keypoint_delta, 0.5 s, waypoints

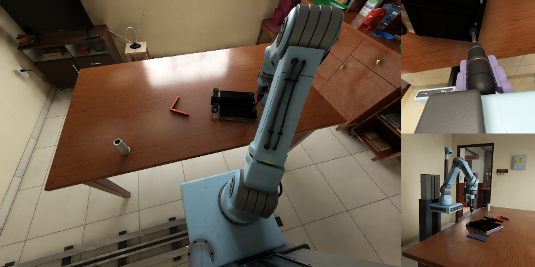R 309 543 606, -1 100 1, 97 1 24, 33. Base. Camera 750, 0 84 54, 100 0 0

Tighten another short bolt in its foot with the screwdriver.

R500505500533500508469499493 B500500500
